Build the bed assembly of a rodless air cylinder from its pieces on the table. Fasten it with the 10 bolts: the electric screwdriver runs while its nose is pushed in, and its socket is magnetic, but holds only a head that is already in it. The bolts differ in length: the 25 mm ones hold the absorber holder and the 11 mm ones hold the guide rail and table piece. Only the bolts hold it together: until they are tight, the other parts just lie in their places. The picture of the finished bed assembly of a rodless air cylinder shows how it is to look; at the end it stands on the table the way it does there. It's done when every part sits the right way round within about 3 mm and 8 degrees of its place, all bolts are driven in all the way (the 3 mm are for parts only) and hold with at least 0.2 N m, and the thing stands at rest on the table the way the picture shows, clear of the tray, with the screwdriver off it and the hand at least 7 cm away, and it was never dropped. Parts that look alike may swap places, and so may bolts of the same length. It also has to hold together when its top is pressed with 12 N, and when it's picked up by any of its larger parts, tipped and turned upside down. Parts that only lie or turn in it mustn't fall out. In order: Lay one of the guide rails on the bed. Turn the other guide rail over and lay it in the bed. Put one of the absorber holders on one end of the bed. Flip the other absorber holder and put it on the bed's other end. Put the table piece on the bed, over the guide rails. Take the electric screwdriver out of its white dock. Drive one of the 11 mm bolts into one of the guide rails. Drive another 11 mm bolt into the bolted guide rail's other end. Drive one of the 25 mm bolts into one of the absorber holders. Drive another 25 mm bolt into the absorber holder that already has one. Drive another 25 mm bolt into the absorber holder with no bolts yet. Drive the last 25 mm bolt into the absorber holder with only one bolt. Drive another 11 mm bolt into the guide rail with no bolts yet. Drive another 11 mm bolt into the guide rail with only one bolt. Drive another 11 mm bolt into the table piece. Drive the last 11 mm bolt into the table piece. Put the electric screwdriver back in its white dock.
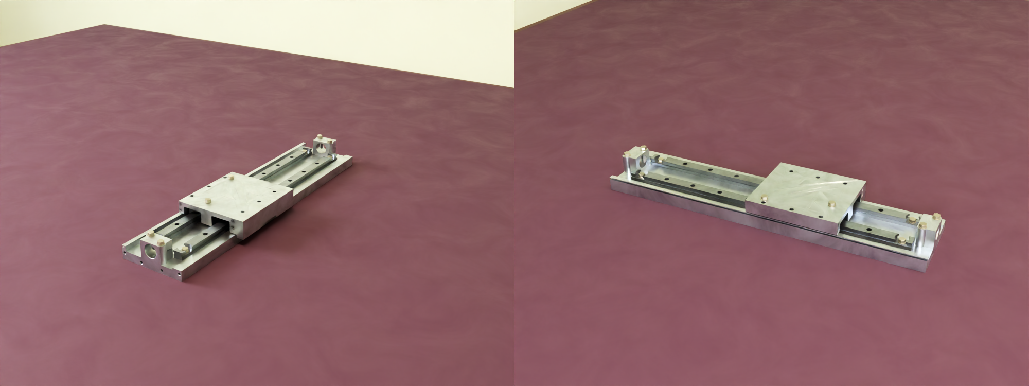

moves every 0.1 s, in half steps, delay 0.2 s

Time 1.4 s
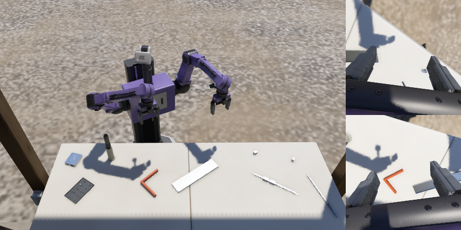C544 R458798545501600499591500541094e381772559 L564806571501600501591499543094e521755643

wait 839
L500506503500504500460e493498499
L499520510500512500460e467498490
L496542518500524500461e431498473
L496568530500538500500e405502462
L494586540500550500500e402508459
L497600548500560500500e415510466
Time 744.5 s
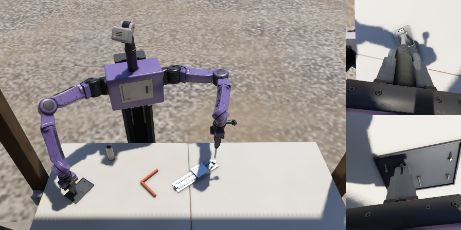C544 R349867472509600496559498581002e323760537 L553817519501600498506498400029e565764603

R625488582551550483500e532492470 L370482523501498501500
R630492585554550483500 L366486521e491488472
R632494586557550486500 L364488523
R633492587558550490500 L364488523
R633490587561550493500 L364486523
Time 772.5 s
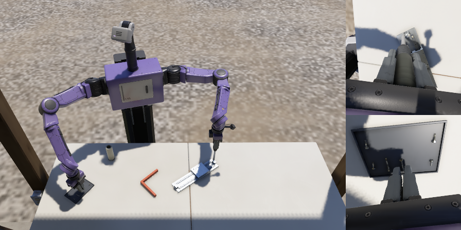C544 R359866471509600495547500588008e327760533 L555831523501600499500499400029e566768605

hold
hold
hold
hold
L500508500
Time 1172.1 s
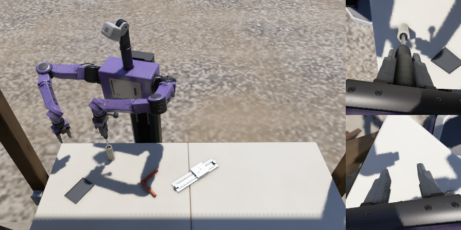C544 R324838545500600499572501570050e294762620 L392817533500600499486499401029e473745517

L500578500e490546490
L501560501
L501542501
L503530500
hold
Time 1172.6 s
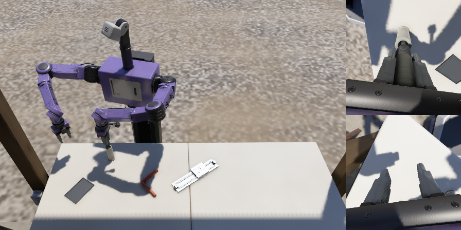C544 R323838545500600499572501570050e294761620 L392834533500600499486499401029e471754516

L500506500
hold
hold
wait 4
L500504500500500500521
hold
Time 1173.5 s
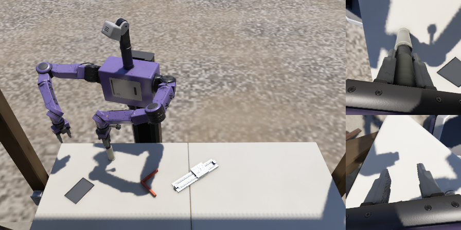C544 R324838545500600499572501570050e294761620 L392836534500600499486499401029e471755515

hold
hold
L500498500
L500482500
L500462500
L500434500e511466506
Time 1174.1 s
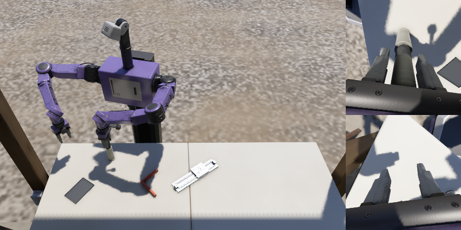C544 R324838545500600499572501570050e294761620 L392837534500600499486499401050e470755515

L501412501
L501398501e516450510
L500392500
L500406500
L499426499
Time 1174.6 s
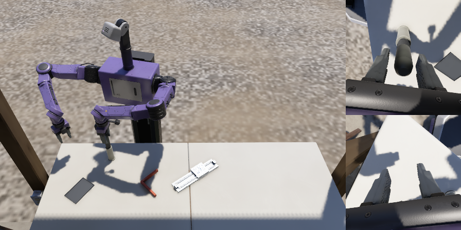C544 R324838545500600499572501570050e294762620 L392822534500600499486499401050e473746517

L500456500
L500478500
hold
hold
hold
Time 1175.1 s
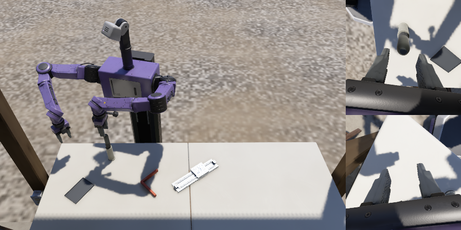C544 R324838545500600499572501570050e294762620 L392810534500600499486499401050e474741519

hold
hold
hold
hold
hold
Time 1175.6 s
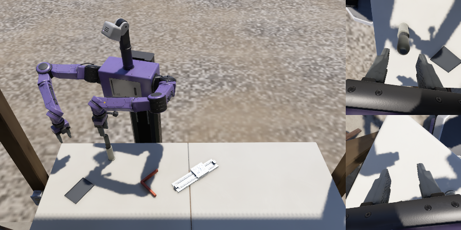C544 R324838545500600499572501570050e294762620 L392810534500600499486499401050e474741519

hold
hold
hold
hold
hold
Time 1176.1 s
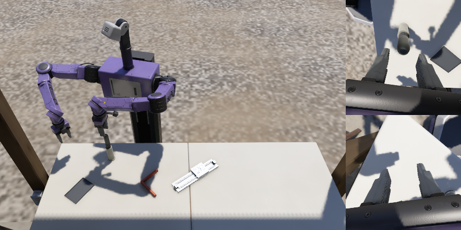C544 R324838545500600499572501570050e294762620 L392810533500600499486499401050e474741519

done
